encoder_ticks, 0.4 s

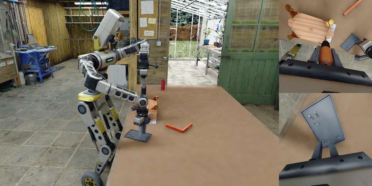R joints 78 49 -102 73 -91 67 42, 503 -340 42, 1 1 -100, 29 96 1, 22. L joints 111 -6 -105 73 -64 80 91, 423 -96 260, 1 -1 -100, 29 -96 1, 34. Torso joints 412. Base. Camera 850 -1301 646, -34 88 -32, 93 36 0
2938,2611,888,2883,1008,2815,2521,22,3315,1984,848,2883,1315,2960,3082,34,412,0,0,2048

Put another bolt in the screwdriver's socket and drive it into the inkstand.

2913,2588,887,2839,1011,2799,2526,13,3306,1983,841,2887,1309,2949,3083,24,411,0,0,2048
